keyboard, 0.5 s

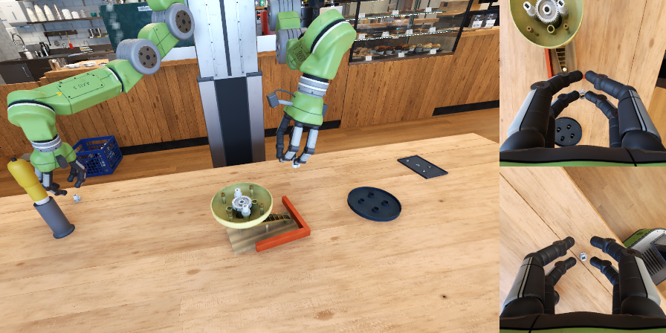R -580 382 567, -26 95 16, 52 0 85, 23, tips 19 -19 147, 18 19 147, -18 19 146, -18 -19 147. L 72 282 481, -30 95 -9, -23 2 97, 2, tips 18 10 145, 18 -8 144, -18 -12 145, -18 12 145. Base. Camera 437, -4 53 85, 100 7 0

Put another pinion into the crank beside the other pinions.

L> a79 r8 s81 k3 q20 j7
